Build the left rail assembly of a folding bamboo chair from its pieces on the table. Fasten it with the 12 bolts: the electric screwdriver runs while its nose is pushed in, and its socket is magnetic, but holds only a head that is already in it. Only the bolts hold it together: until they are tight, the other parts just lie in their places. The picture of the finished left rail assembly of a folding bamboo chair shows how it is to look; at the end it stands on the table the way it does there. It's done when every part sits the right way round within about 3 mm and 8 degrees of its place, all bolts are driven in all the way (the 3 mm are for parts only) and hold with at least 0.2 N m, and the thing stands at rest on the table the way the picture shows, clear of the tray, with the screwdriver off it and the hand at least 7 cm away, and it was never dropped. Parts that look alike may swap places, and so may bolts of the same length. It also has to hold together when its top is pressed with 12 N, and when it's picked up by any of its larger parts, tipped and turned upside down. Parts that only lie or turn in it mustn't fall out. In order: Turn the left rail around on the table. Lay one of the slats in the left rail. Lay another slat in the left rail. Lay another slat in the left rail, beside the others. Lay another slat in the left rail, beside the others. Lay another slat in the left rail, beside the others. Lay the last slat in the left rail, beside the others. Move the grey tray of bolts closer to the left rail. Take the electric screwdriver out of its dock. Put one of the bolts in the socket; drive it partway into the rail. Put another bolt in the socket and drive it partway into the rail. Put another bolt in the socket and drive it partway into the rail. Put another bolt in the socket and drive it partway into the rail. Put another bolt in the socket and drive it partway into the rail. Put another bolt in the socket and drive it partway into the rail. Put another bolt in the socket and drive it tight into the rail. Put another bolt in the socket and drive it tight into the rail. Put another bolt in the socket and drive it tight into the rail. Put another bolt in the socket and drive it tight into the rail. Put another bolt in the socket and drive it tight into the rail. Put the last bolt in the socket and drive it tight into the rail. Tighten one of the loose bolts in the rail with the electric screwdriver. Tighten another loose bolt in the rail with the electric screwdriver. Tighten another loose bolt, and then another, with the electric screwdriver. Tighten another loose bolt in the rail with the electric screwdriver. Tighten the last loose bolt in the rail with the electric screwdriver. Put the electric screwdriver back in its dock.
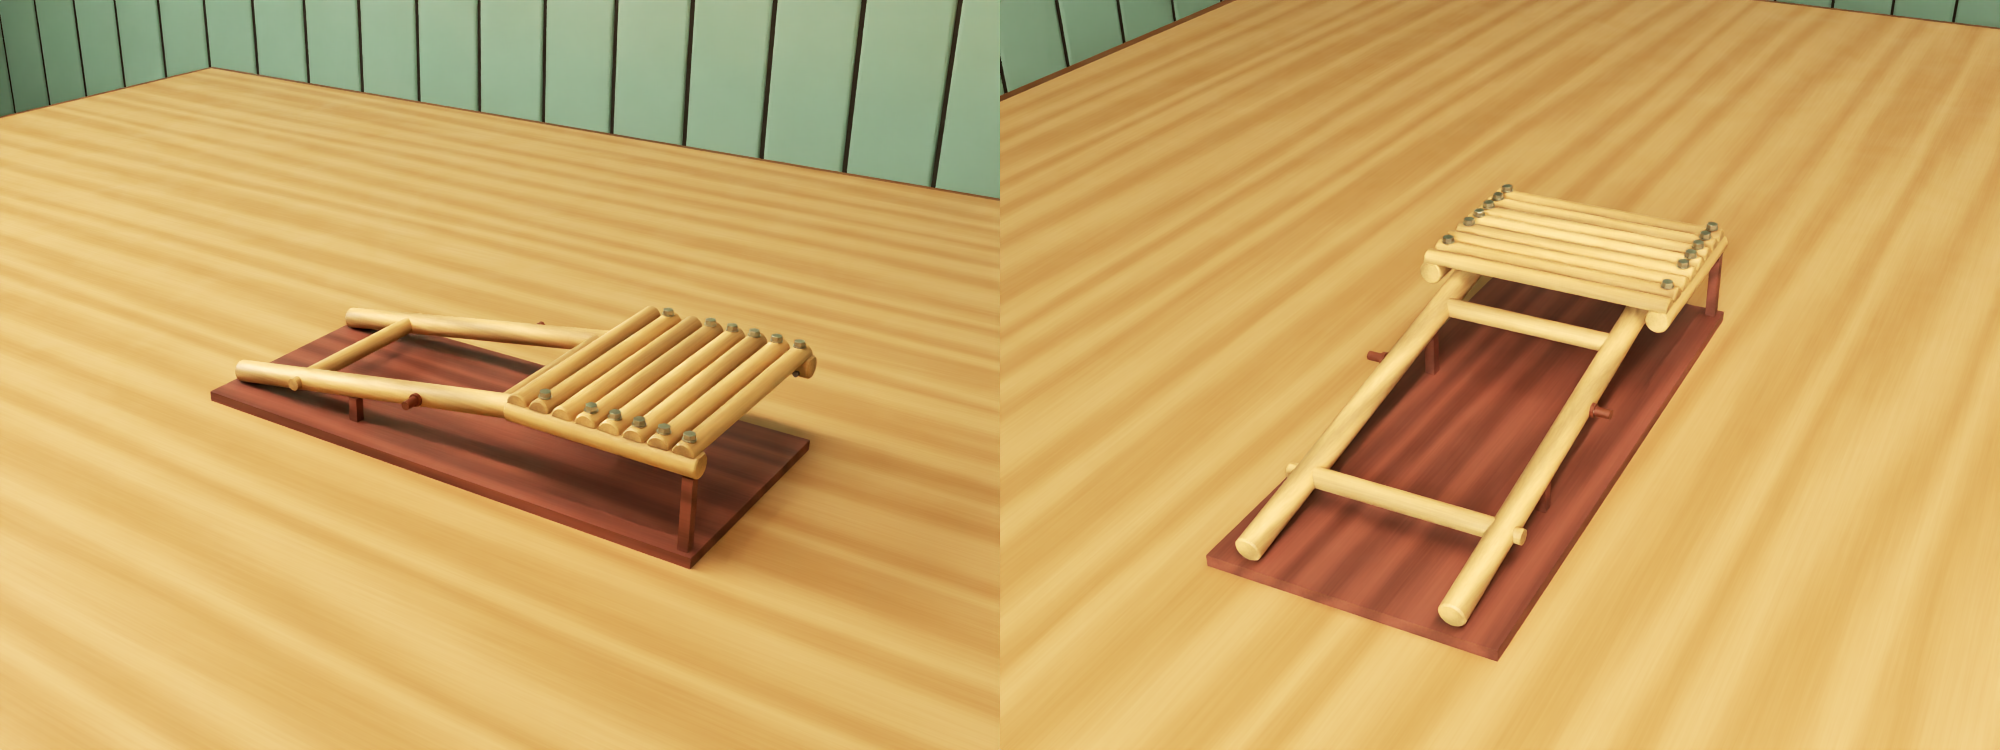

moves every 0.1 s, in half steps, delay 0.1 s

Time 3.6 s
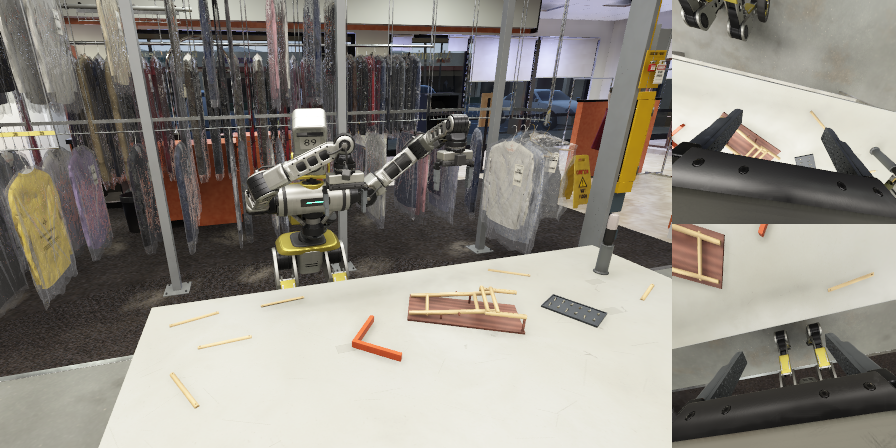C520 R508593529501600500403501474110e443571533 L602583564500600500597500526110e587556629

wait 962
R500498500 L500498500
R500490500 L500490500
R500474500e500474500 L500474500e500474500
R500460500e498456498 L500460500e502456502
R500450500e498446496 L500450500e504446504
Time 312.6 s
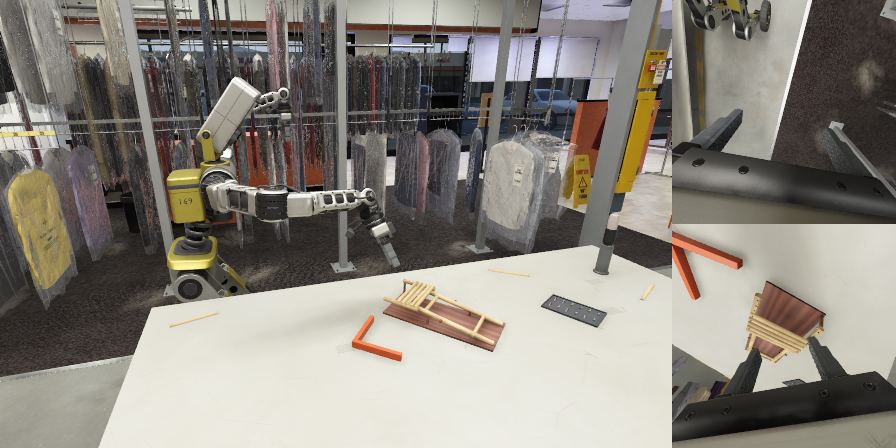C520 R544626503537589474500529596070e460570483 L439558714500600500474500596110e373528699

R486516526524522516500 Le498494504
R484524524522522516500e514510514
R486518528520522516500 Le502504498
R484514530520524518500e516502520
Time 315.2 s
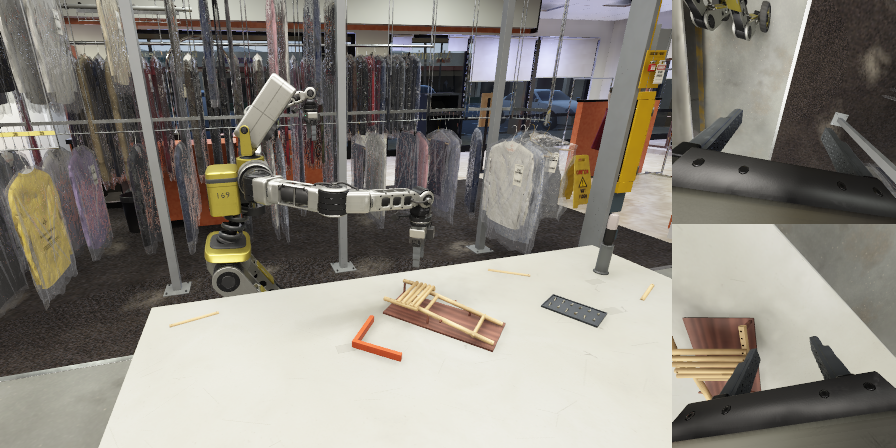C520 R574635527501600500536499593070e509575504 L477558724500600500474500596110e414527711

B568500500
B568500500
B567500500
B566500500
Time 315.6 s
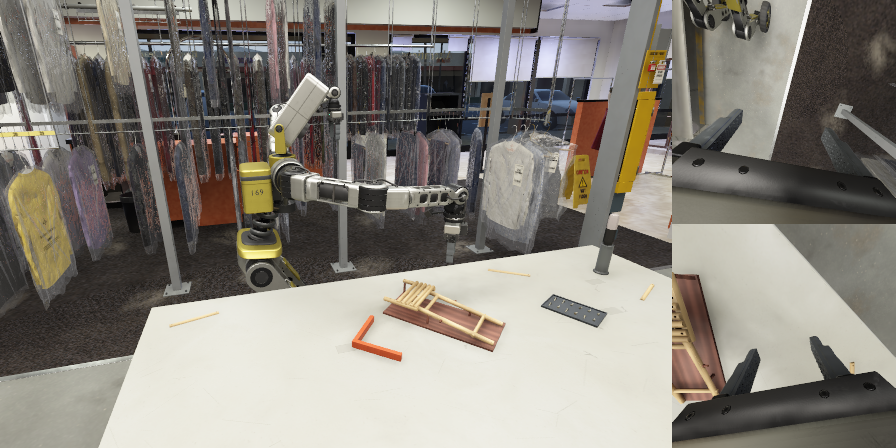C520 R604635535501600500536500593070e539575511 L506558731500600500474500596110e444527718

B563500500
B559500500
B555500500
B549500499
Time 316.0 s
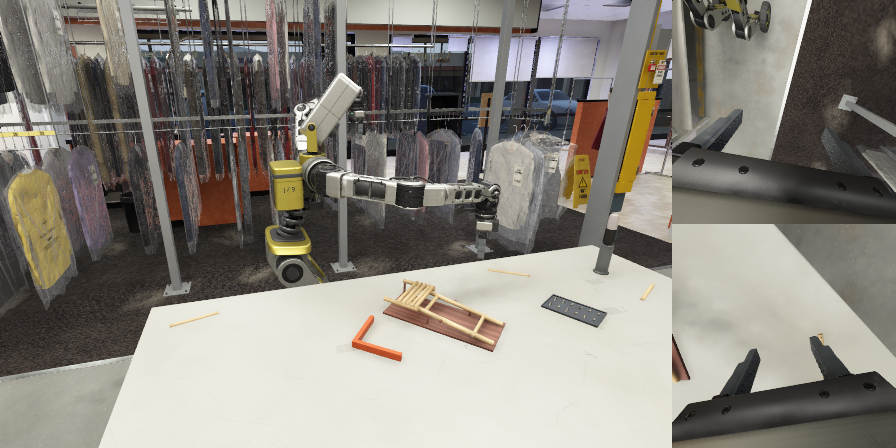C520 R628635541501600500536500593070e559575517 L530558738499600500474500596110e464527724

B542500499
B535500500
R498498500502500500500 B527500501
B518500500
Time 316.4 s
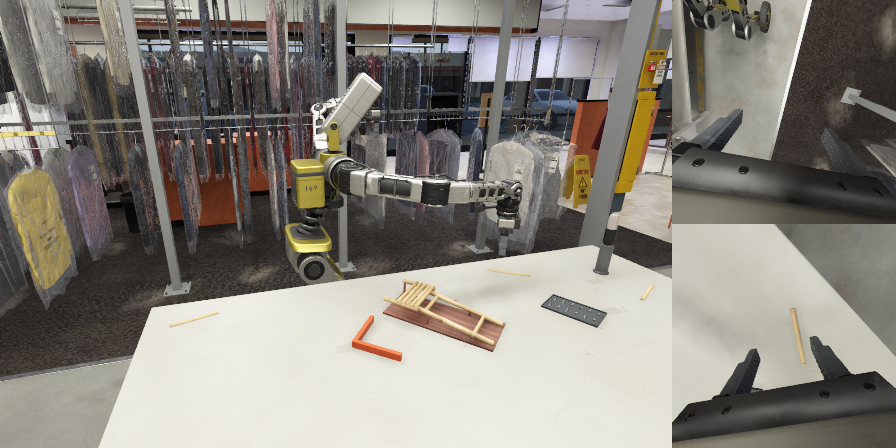C520 R648635546501600500537499593070e580575522 L551558743499600500474500596110e485527729

R498498498500500500500 B510500500
hold
hold
R500500500
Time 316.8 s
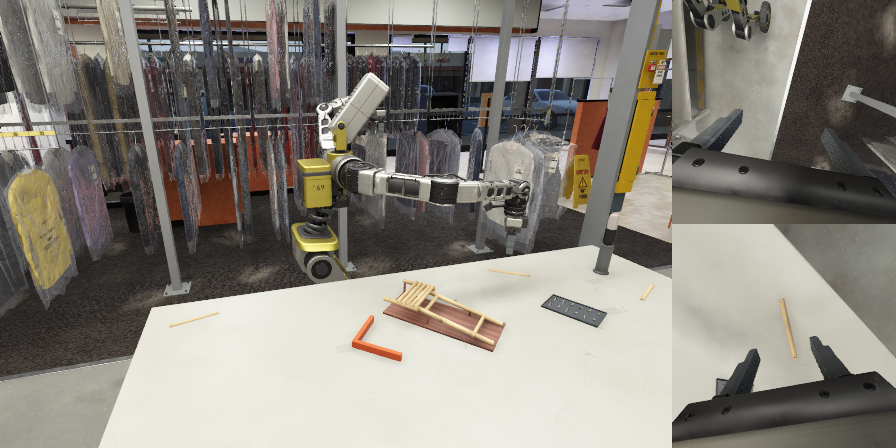C520 R651635547501600501536499593070e583575523 L554558744499600500474500596110e488527730

hold
hold
hold
hold
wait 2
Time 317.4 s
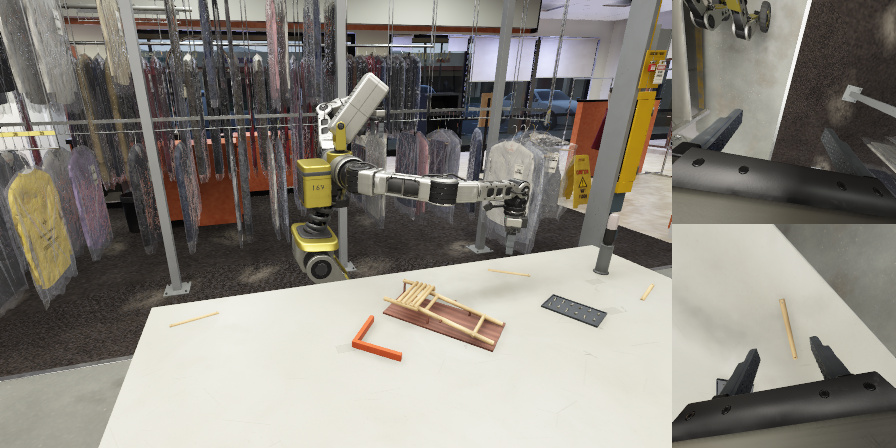C520 R651635547501600501536499593070e583575523 L554558744500600500474500596110e488527730

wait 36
R500502500500500500460
R502514502500500500460
R506528502500500500460
R510542502500500500479
R514552500
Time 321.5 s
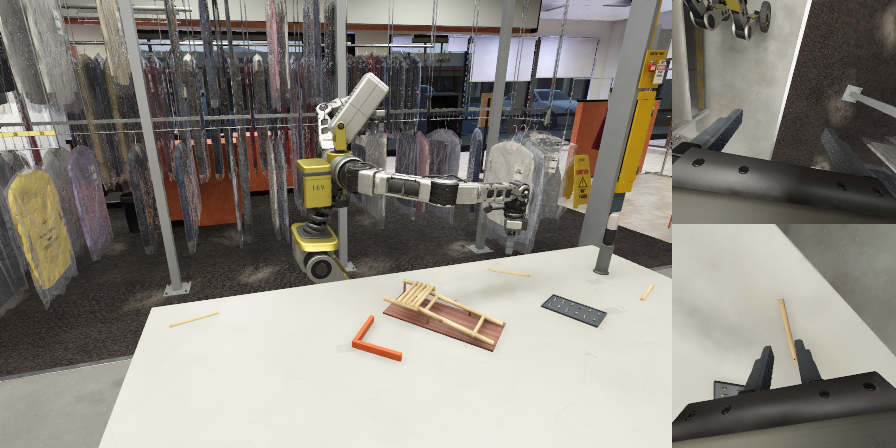C520 R652639547501600501536499593030e584577525 L554558744500600500474500596110e488527730

R514562502
R512562502
R508552502
R504538500
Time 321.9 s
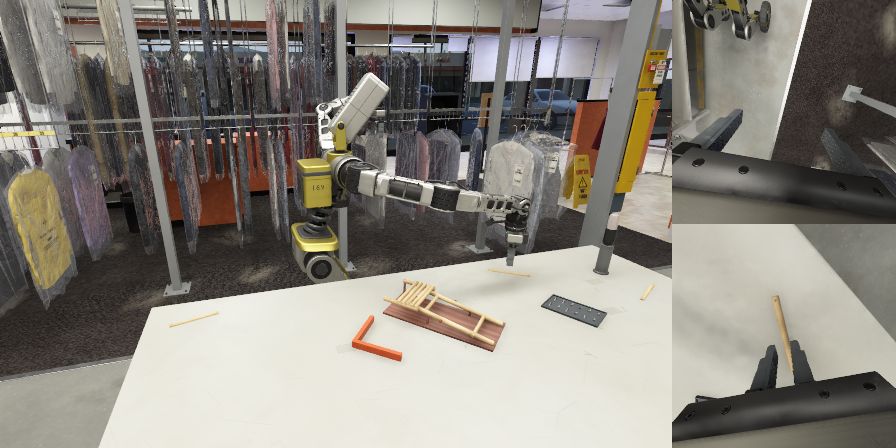C520 R655652547500600501537499593019e586584530 L554558744500600500474500596110e488527730

R502524498
R500514498
R500506500
hold
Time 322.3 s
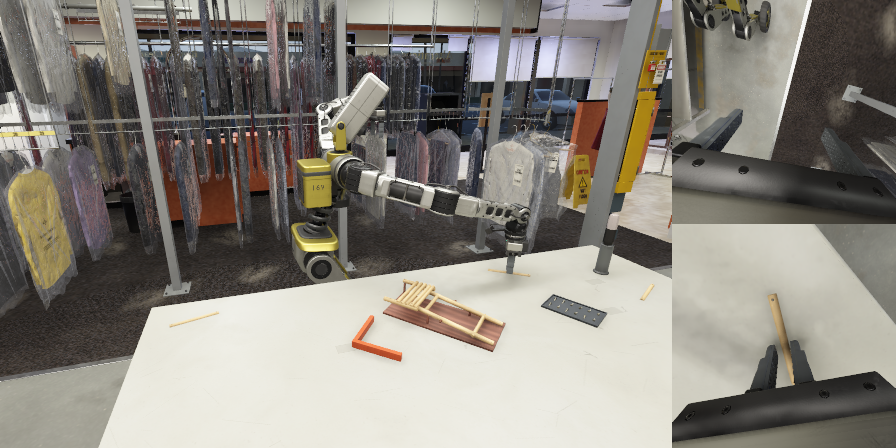C520 R655657547501600501537499593019e587586531 L554558744500600500474500596110e488527730

hold
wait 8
R500502500
R500504500
R500506502
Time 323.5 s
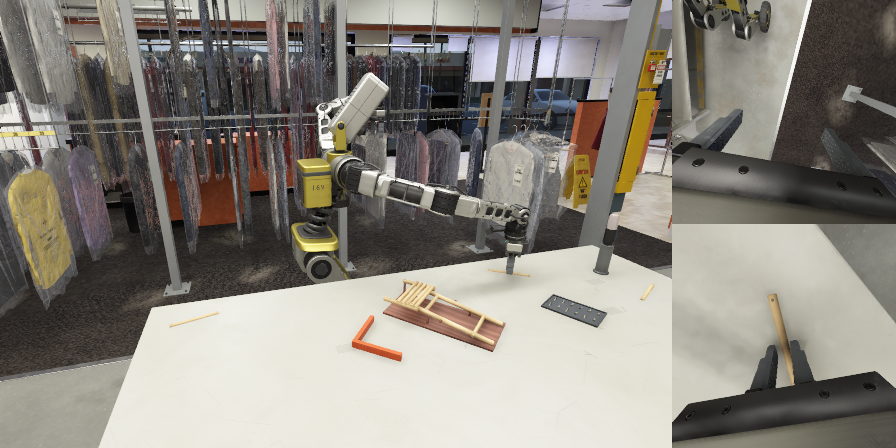C520 R655658547501600501537499593019e587586531 L554558744500600500474500596110e488527730

R502506502
R502508500
R500508500
R500500500
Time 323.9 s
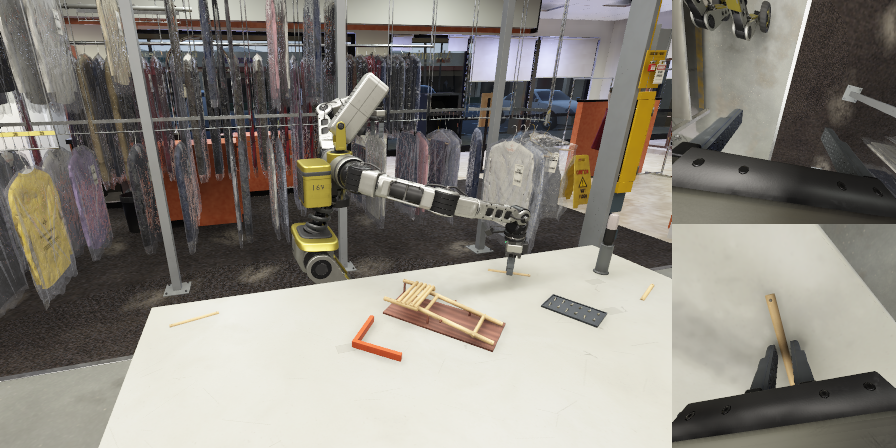C520 R656659548501600501537499593019e587586532 L554558744500600500474500596110e488527730

hold
hold
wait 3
R500500500500500500497
hold
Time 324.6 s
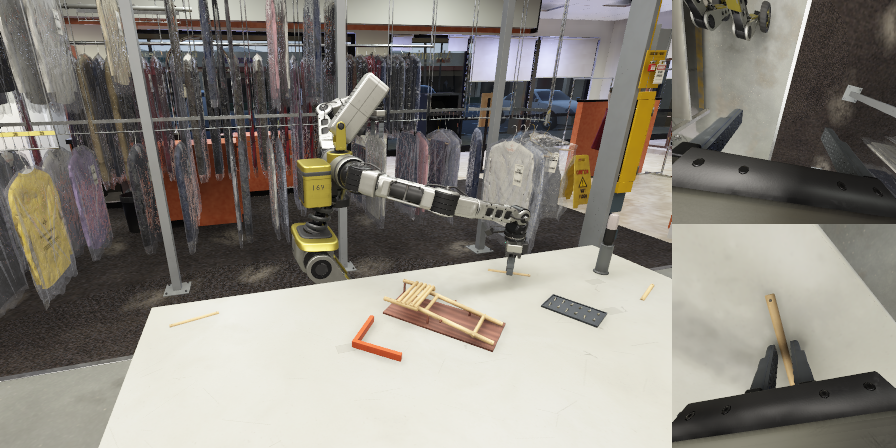C520 R656659548501600501536499593019e587586532 L554558744500600500474500596110e488527730

R500500500500500500497
hold
R500500500500500500497
hold
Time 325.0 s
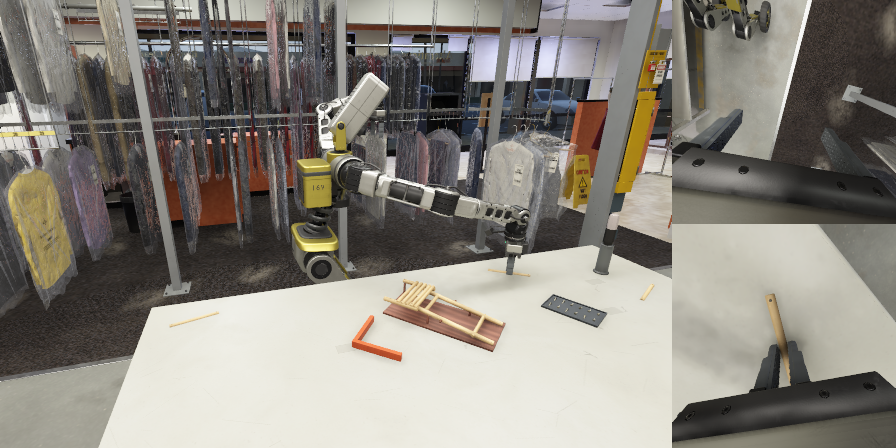C520 R656659548501600501536499593011e587586532 L554558744500600500474500596110e488527730

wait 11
R500500500500500500497
R498496500500500500508
R498492500
R500490498
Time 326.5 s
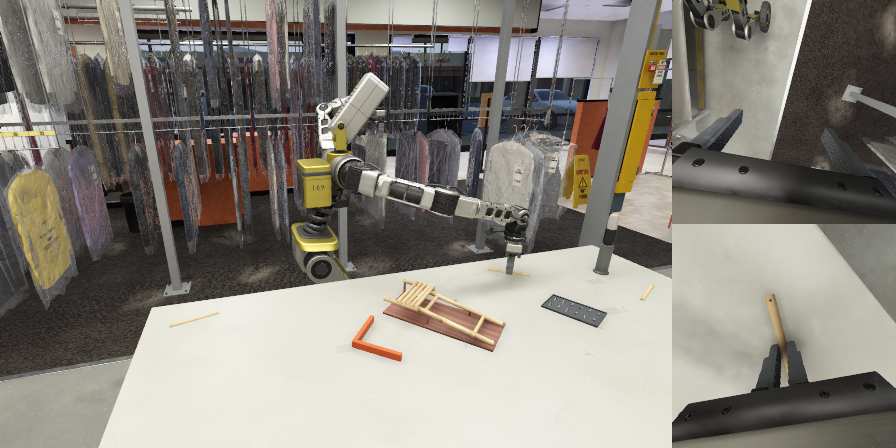C520 R655658548501600501537499593011e587586532 L554558744500600500474500596110e488527730

R502492500
hold
R500498502
hold
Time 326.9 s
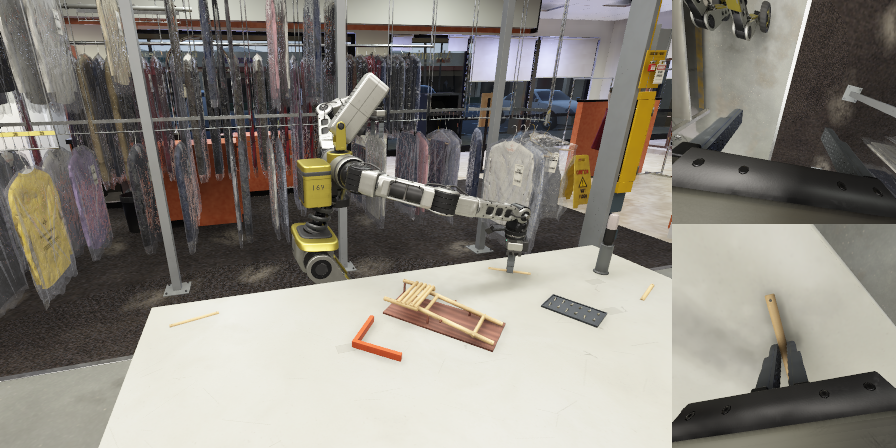C520 R656657548501600501537499593011e587585531 L554558744500600500474500596110e488527730

hold
hold
hold
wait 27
R500494500
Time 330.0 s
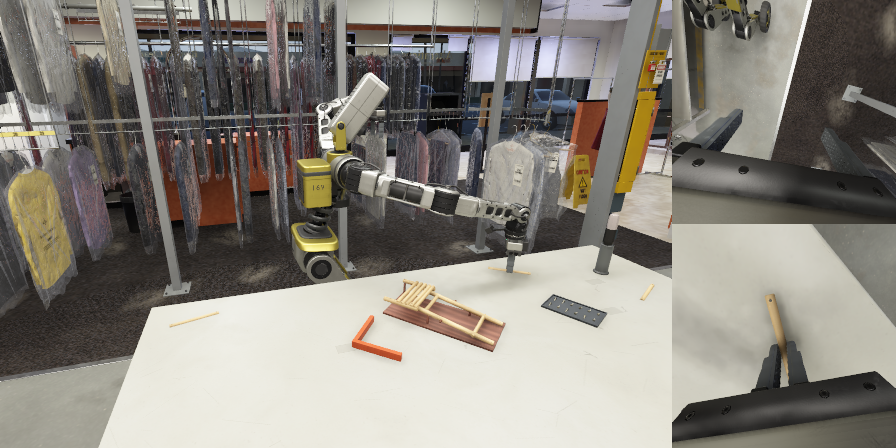C520 R655657548501600501537499593011e587585531 L554558744500600500474500596110e488527730

R500486500
R500468500
R500448502
R500432500500502500500
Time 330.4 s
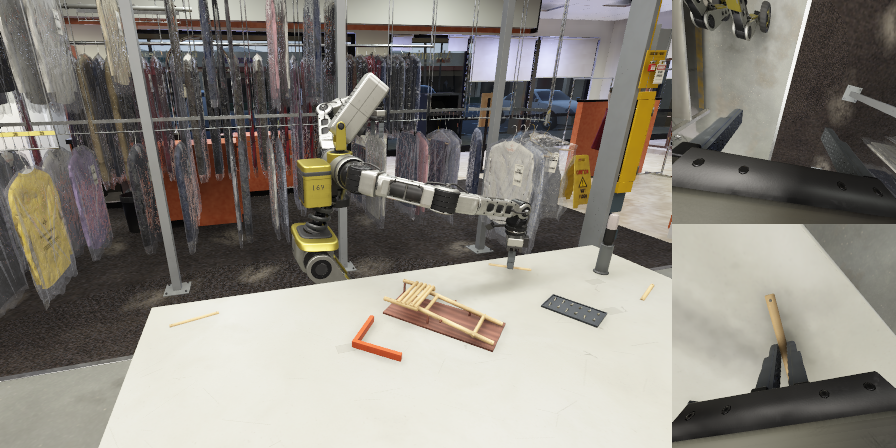C520 R655650548501600501536499593011e586582529 L554558744500600500474500596110e488527730

R498424496500504500500
R494434494500510498500
R490452490498518496500
R488472484498524496500
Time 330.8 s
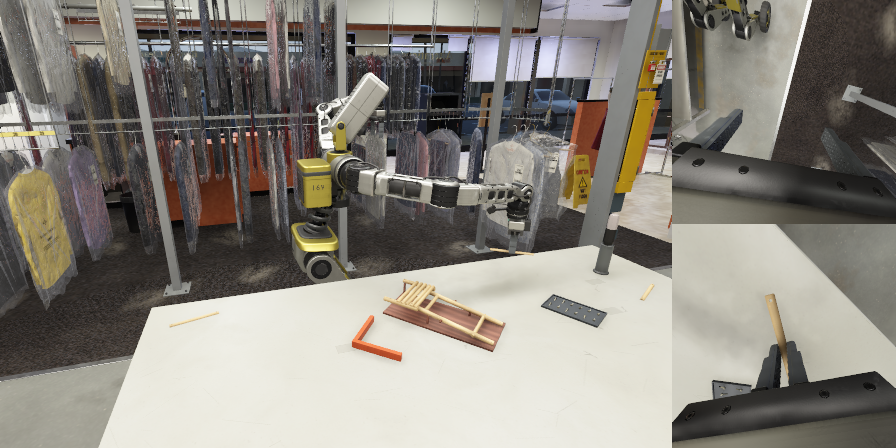C520 R655637547502600500542499591011e585578526 L554558744500600500474500596110e488527730

R486488480498528494500
R486498480498532494500e478490470
R484502480498534494500
R484502478498534492500
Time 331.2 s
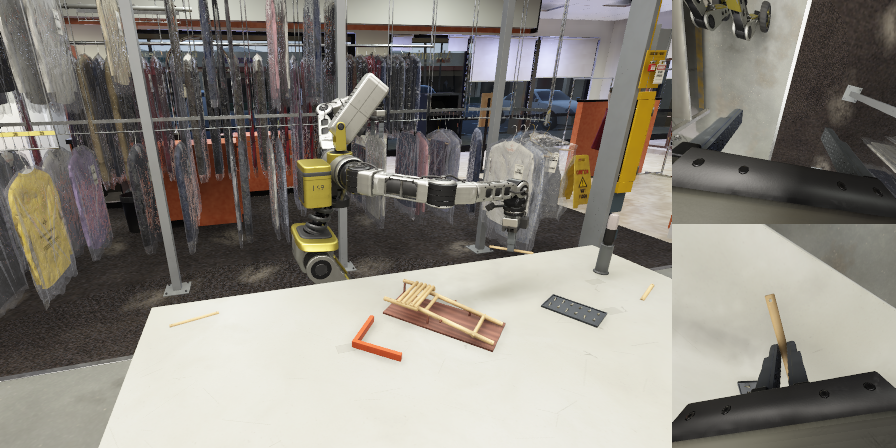C520 R651634542507600497564498577011e580575518 L554558744500600500474500596110e488528730

R484504478498534492500
R486504480498534492500
R484504480498534492500
R482502480500534492500
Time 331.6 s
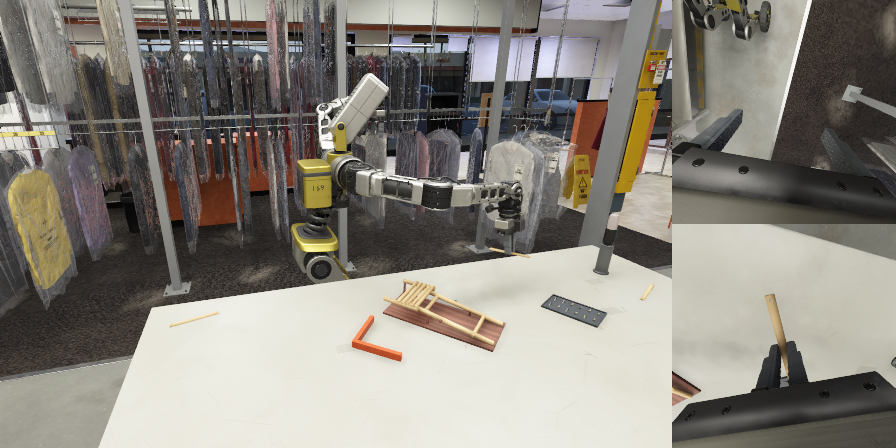C520 R648635537512599493582494557011e575575513 L554558744500600500474500596110e488528730

R484502480500532492500
R484502480502532492500
R484500480502534490500
R484500478500534490500
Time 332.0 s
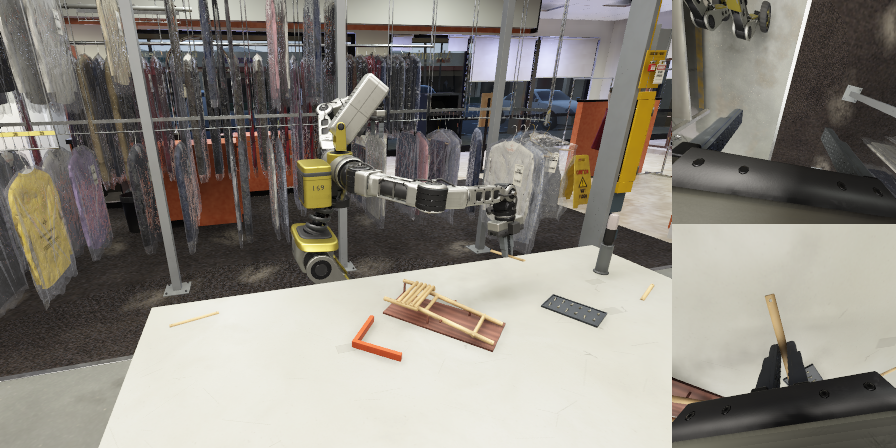C520 R644635533516598491592488537011e571576509 L554558744500600500474500596110e488528730

R484502478500532490500
R482502480502532490500
R482502480502534490500
R484502480502534490500
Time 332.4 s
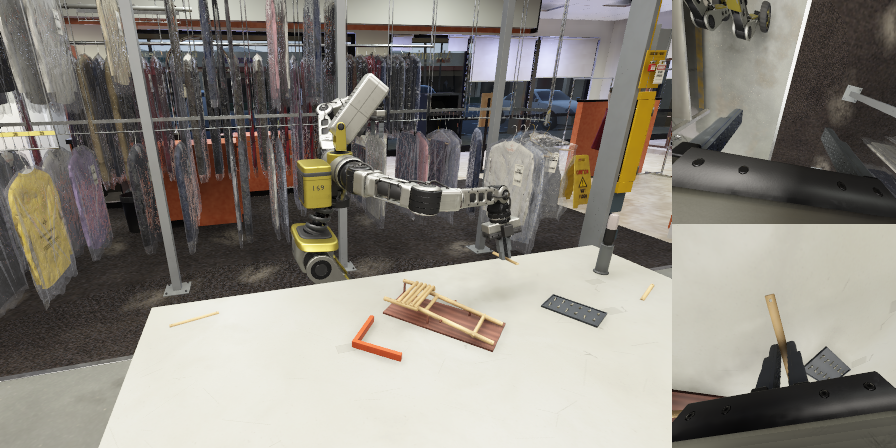C520 R640635528522597486597480509011e564576503 L554558744500600500474500596110e488528730

R484502482504532488500
R484500480504532488500
R484500480504532488500
R484500480504532488500
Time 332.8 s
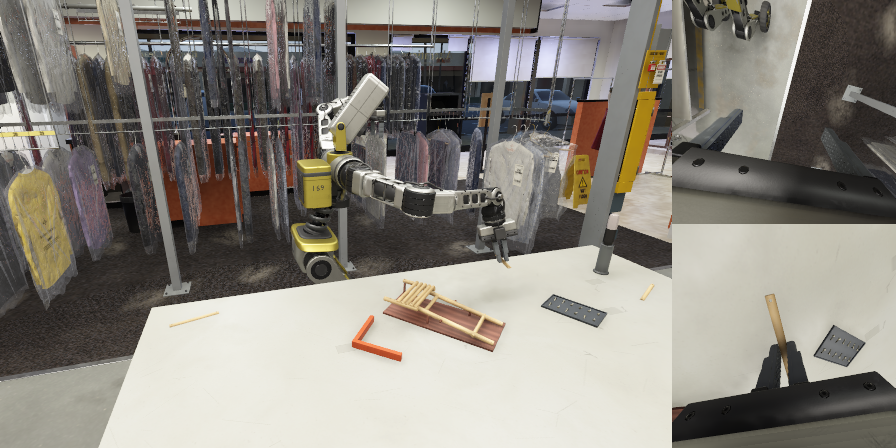C520 R637635524526595483595472487011e560576501 L554558744500600500474500596110e488528730

R484502480504532488500
R486502480506532486500
R486500480506532486500
R484500480504528488500
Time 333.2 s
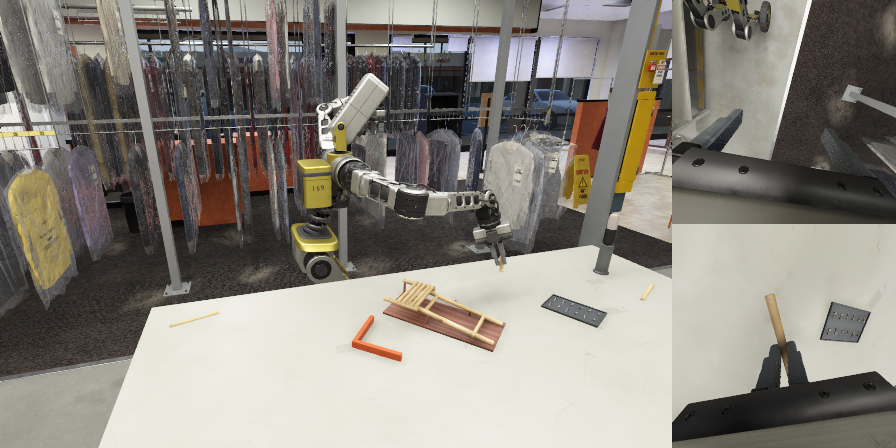C520 R634636519531593480585464463011e554576497 L554558744500600500474500596110e488528730

R486502484504524490500
R490504490504518494500
R494502492502512496500
hold
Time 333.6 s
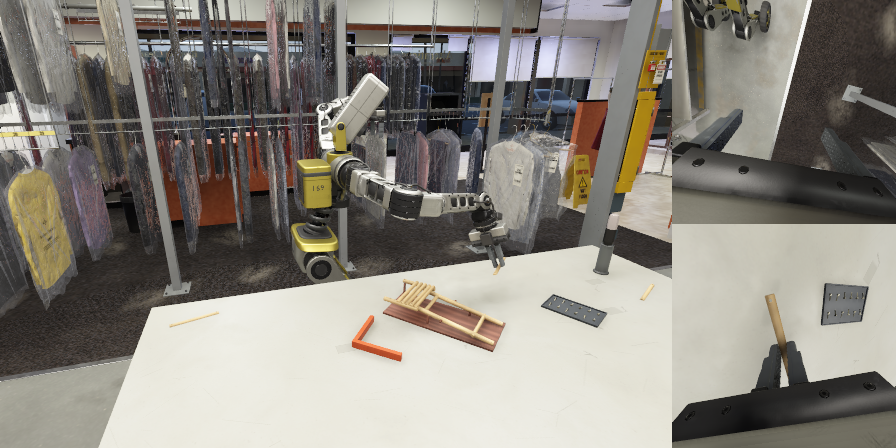C520 R631636516533592478576460448011e550576496 L554558744500600500474500596110e488528730

hold
hold
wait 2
B498500500
B491500500
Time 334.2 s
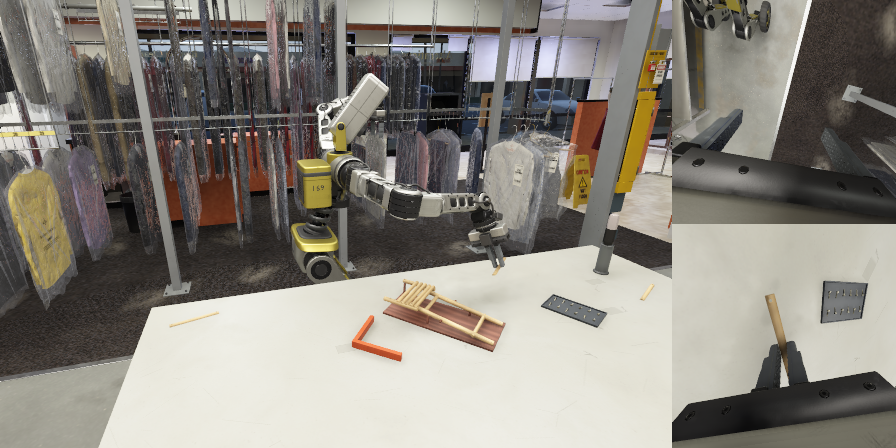C520 R631636516534591477575459447011e549576495 L554558744500600500474500596110e488528730

B480500500
B469500500
B459500501
B451500501
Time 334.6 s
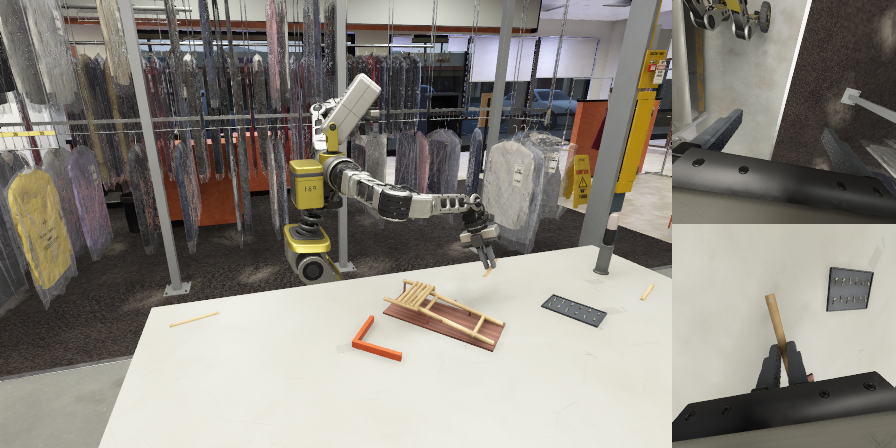C520 R621636514533591477575459447011e542576493 L544558741499600500474500596110e480528728

B444500500
B440500500
B437500501
B435500501
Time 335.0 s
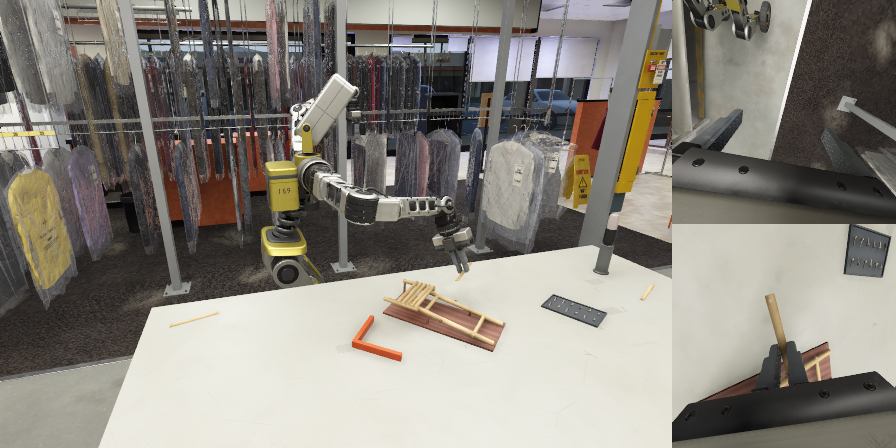C520 R597636507534591477575459448011e518576487 L519558735500600500473500596110e457528722

L498500500 B436500500
L500500500 B439500500
B444500501
L500500500 B450500501
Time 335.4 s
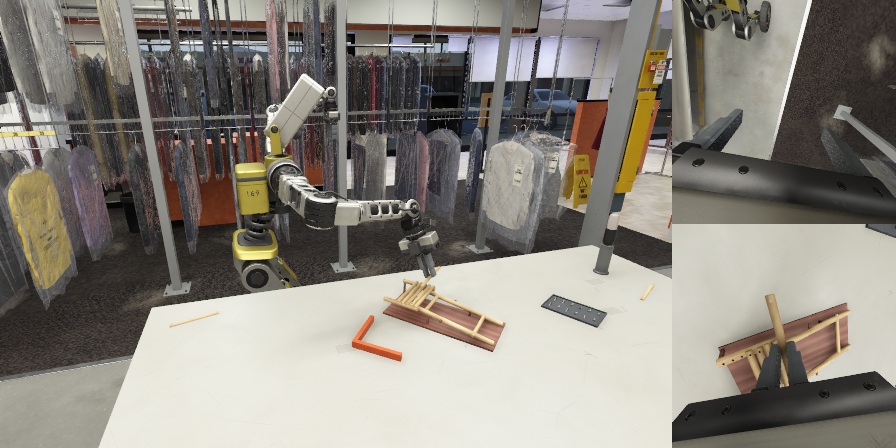C520 R567636500534591477575459448011e485576478 L489558727500600500473500596110e423528713

L500500500 B457500500
B466500500
B476500500
B487500500
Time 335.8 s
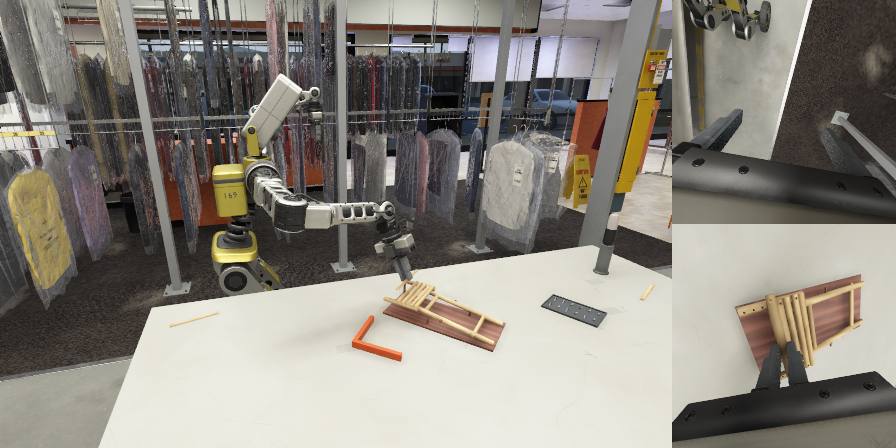C520 R552636496534591477575459448011e472576475 L474557723500600500473500596110e409528709

hold
hold
hold
hold
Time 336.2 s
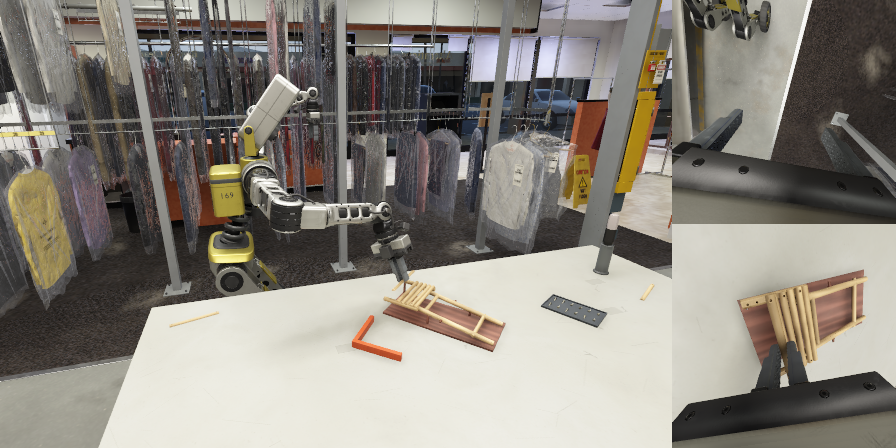C520 R551636495534591477575459448011e469576474 L473558723500600500473500596110e407528708

hold
hold
hold
hold
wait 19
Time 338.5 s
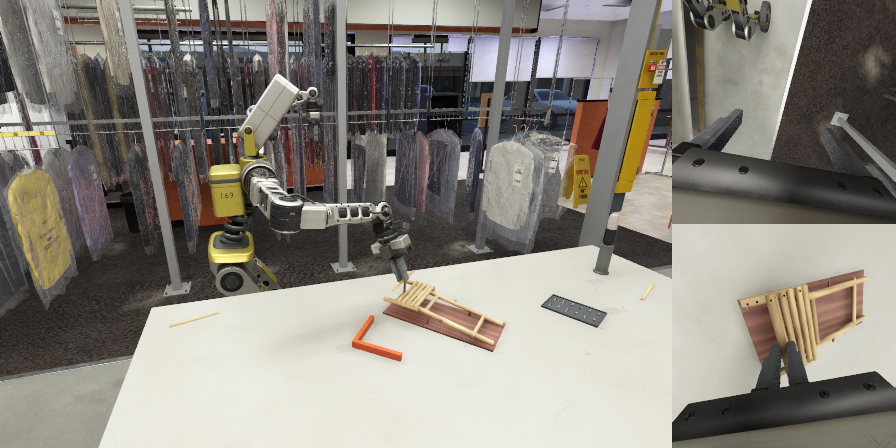C520 R551636495534591477575459448011e469576474 L472558723500600500473500596110e406528708

hold
hold
hold
hold
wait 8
